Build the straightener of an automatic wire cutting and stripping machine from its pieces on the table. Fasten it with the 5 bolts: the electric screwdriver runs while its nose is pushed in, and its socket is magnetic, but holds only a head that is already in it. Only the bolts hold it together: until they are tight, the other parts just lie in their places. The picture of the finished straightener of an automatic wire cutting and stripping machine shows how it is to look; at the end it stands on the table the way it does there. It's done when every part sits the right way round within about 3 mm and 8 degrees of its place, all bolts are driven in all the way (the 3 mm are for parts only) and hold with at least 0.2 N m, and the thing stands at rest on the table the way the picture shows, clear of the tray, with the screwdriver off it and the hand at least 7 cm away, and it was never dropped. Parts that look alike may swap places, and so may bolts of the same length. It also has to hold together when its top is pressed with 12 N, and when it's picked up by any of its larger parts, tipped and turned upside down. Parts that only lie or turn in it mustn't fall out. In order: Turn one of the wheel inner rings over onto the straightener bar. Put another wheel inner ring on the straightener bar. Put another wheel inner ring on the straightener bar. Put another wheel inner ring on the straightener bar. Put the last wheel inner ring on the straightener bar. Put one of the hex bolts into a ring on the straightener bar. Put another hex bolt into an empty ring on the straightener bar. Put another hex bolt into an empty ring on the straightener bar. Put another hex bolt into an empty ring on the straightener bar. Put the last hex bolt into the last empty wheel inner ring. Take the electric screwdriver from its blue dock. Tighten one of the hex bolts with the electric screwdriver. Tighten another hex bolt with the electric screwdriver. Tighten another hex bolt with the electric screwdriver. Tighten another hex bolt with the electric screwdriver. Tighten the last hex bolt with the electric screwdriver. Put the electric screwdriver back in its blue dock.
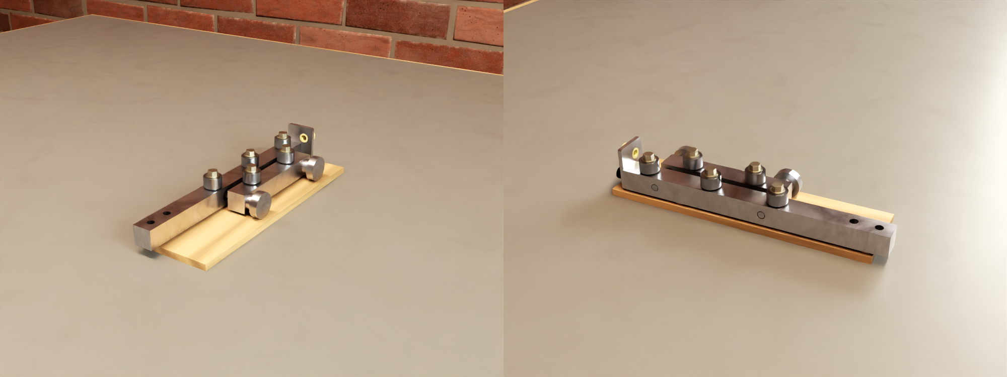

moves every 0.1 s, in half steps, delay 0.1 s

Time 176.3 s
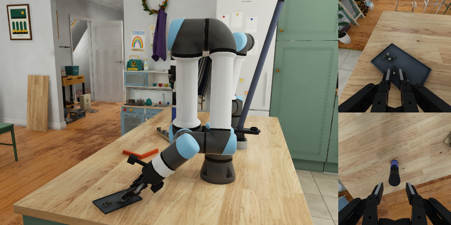C512 R510564764499600500440500420050 L464621469427567511514500599016

L490504502
L492506501
L496508500
L498510501
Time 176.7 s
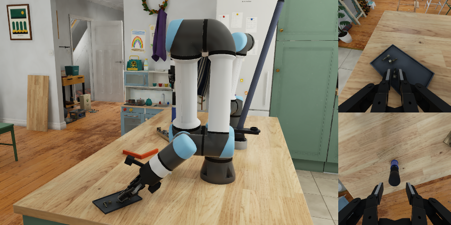C512 R510564764499600500440500420050 L461622469427568509512500599016

L500508504
L502504510
L503500512
L502498510
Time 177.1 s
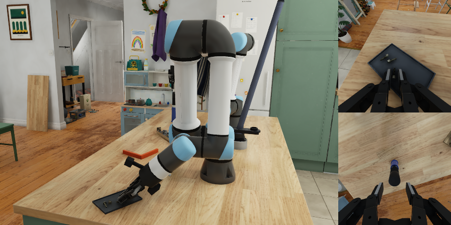C512 R510564764499600500440500420050 L461623470427568510512499599016

L500502506
L499506503
L498508501
L500506500
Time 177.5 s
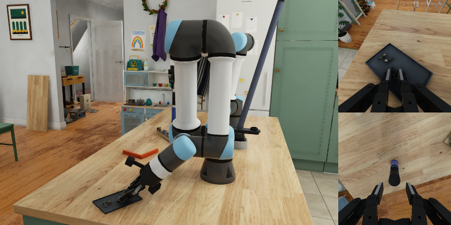C512 R510564764499600500440500420050 L462624472427568509512500599016

hold
hold
L500502500
hold
